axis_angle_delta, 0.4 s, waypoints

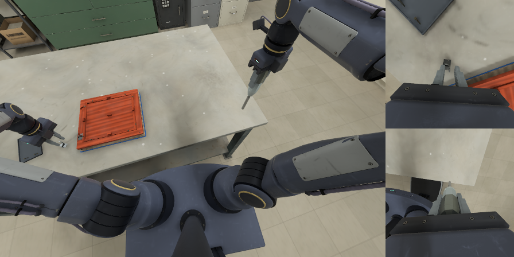R 373 -290 307, 0 1 -100, 37 -93 -1, 34. L 395 577 43, -1 0 -100, 91 -41 0, 23. Base. Camera 35 -9 688, 45 -7 -89, -16 -99 0

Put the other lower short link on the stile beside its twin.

right position: 0.0 0.0 0.1; rotation: 0.99 -0.13 0.01 0.1; gripper: 0.1
left position: 0.0 0.0 -0.6; rotation: 0.76 -0.42 0.49 0.1; gripper: 0.0
base: 0.0 0.0 0.0
